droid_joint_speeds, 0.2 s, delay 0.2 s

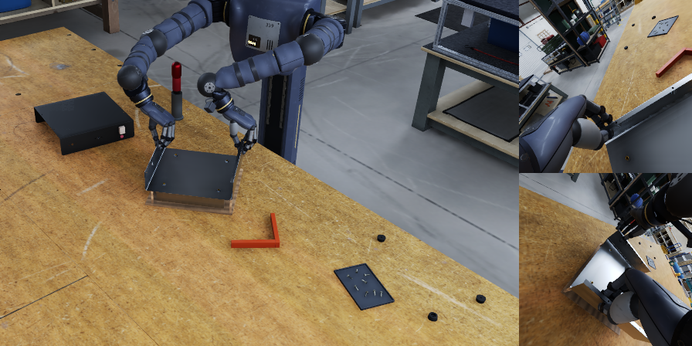R joints 80 11 -66 39 100 -84 -90, 669 -68 106, 19 0 -98, -35 93 -7, 0, tips 15 40 124, 22 51 126, 3 50 123, -12 50 122, -29 51 110. L joints 102 11 -119 74 97 -106 167, 561 158 105, 5 6 -100, 34 -94 -4, 0, tips 17 -41 124, 27 -51 124, 6 -52 125, -13 -52 122, -28 -49 108. Torso joints 597. Base. Camera 2118 899 1152, -77 -33 -55, -44 90 6

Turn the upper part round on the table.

[0.00, 0.00, 0.00, 0.00, 0.00, 0.00, 0.00, 1.00, 0.000, 0.000, 0.000, 0.000, 0.000, 0.000, 0.000, 0.000, 0.000, 0.000, 0.000, 0.000, 0.000, 0.000, 0.000, 0.00, 0.00, 0.00, 0.00, 0.00, 0.00, -0.01, 1.00, 0.000, 0.000, 0.000, 0.000, 0.015, -0.008, 0.000, 0.000, 0.000, 0.000, 0.000, 0.000, 0.000, 0.000, 0.000, 0.000, 0.000, 0.000, 0.00]
